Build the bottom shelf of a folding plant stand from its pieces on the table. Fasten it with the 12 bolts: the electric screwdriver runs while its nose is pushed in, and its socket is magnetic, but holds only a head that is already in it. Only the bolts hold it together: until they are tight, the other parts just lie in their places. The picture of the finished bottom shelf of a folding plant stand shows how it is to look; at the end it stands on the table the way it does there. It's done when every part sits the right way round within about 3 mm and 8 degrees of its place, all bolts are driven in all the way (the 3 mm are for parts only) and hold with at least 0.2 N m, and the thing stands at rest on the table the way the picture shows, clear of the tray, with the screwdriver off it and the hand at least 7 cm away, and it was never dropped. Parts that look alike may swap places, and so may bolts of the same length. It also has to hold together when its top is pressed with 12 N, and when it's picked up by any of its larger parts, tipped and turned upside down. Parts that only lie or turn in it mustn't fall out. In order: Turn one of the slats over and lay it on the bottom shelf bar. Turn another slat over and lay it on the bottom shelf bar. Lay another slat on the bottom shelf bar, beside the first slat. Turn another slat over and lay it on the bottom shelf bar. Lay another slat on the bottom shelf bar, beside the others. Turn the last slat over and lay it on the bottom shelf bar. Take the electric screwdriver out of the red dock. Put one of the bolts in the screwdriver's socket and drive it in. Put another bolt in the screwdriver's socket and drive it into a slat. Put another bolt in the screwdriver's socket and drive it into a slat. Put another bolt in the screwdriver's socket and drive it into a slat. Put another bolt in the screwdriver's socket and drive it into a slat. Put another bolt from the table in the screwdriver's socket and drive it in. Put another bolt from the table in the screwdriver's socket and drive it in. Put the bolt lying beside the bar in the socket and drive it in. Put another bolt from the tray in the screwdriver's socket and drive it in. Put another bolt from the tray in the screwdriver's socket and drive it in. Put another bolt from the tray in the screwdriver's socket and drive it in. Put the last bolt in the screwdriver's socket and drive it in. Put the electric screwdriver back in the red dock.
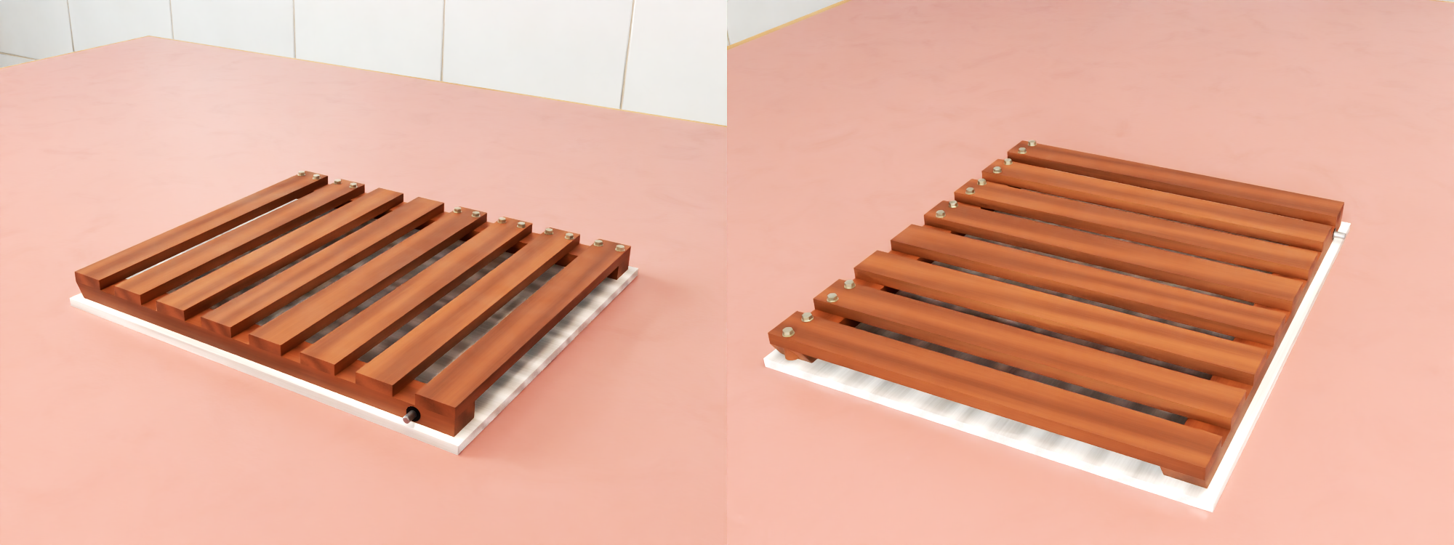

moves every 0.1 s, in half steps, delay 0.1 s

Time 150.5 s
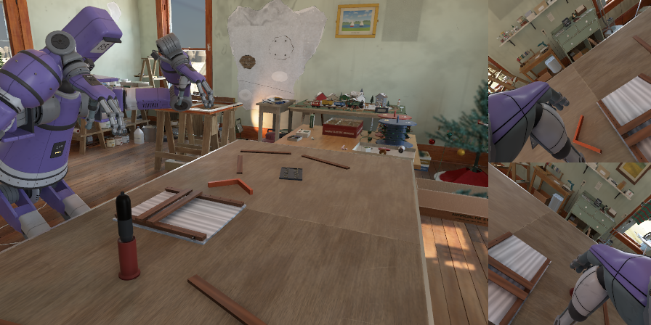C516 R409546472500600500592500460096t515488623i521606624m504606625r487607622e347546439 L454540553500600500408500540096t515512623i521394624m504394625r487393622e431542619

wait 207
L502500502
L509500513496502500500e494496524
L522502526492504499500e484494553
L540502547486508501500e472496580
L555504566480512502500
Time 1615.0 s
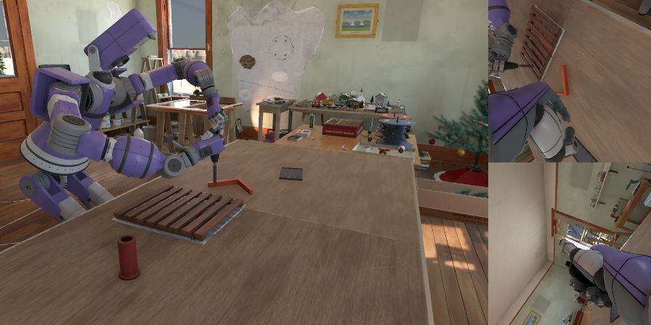C516 R478558536516467593597488479000t567595579i521534577m505529563r489528559e381554479 L480570615566572524519453586002t517465607i518441608m507457574r490460566e421515687

L493512465489482509500t501495497i501505497m500500497r500500497
L491518455485476511500i501504498m500500497r500500497
L490522449481472513500t500497499m500500497r500500497
L490522449481472513500t500498500i500502500m500500497r500500497
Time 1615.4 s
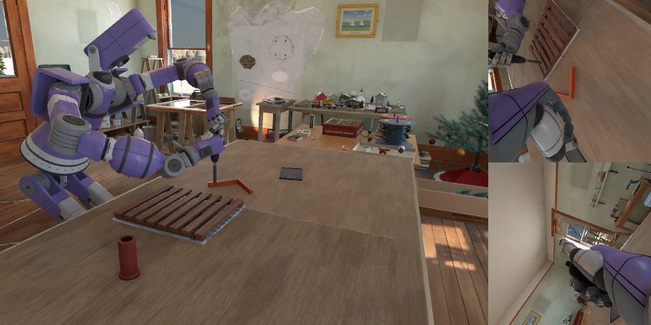C516 R478558536516467593597488479000t567595579i521534577m505529563r489528559e381554479 L478573608558577526511460591000t518461604i519445605m507457571r490460563e424515682

L490522449481472513500t499504503i499497503m500500502r500500504
L488522447481472513500m500501504e519502465
L488522447481472513500
L490522449481472513500m500500502
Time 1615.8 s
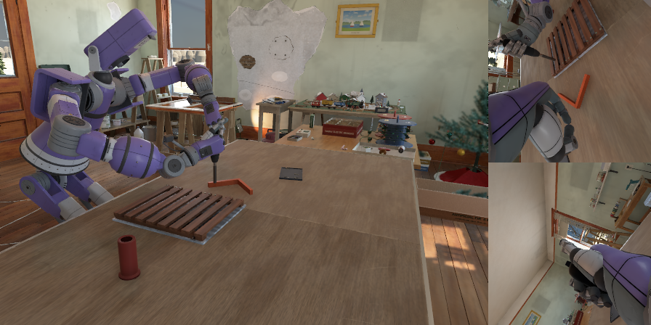C516 R478558536516467593597488479000t567595579i521534577m505529563r489528559e381554479 L476578597544586526494474596000t518462606i519444607m507457572r490460565e429516675

L492522449481472513500m499499501
L490524447481472513500
L490524447481472513500
L490524449481472513500e515514465
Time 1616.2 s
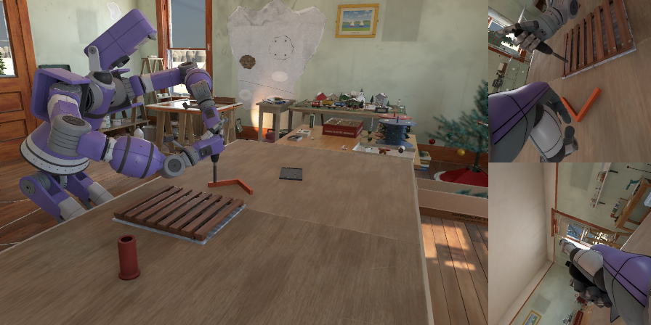C516 R478558536516467593597488479000t567595579i521534577m505529563r489528559e381554479 L473584584529593521473487596000t517464607i518442608m506457574r490460566e433519668

Re502496500 L490524449481472513500
L490524451481472513500
L492524451481472513500
L490528451481472513500
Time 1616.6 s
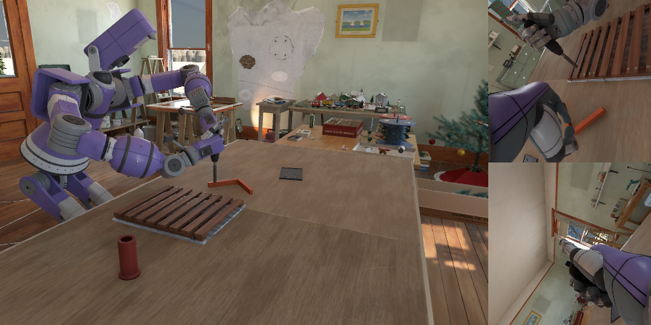C516 R478558536516466593597488479000t567595579i521534577m505529563r489528559e381554479 L471588574517598514457495590000t517464607i518442608m506457574r490460566e436522660

L492524449481472511500
L492524451483472513500
L490526451481472513500
L488526451481472513500
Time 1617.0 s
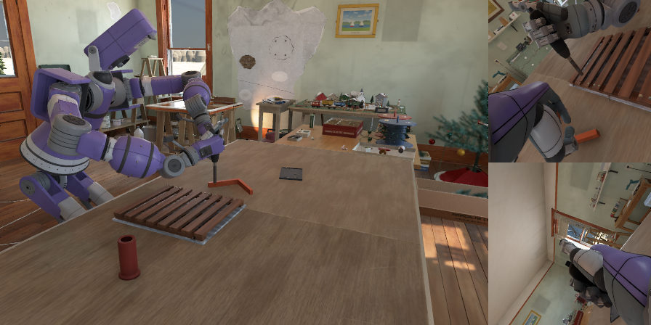C516 R478558536516467593597488479000t567595579i521534577m505529563r489528559e381554479 L468595561504600501437502577000t517464607i518442608m506457574r490460566e438529653

L488526451481472513500
L488524447481472513500e505532462
L490524449481472511500
L490526451481472513500
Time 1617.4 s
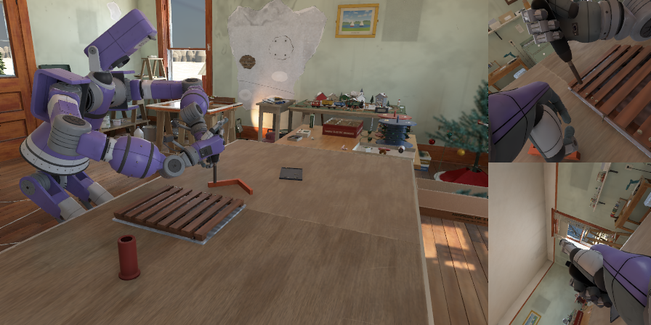C516 R478558536516467593597488479000t567595579i521534577m505529563r489528559e381554479 L465600550496599488422505562000t517464607i518442608m506457574r490460566e440536646

L492528453481472513500
L491534457483472511500
L496540474487478509500
L501546490490486505500e495536492
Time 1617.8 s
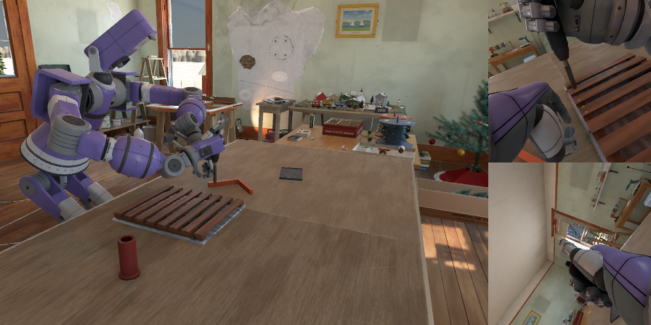C516 R478558536516467593597488479000t567595579i521534577m505529563r489528559e381554479 L463607540491596474410504544000t517464607i518442608m506457574r490460566e440546638

L504540504494494504500
L505532510
L503518508
hold
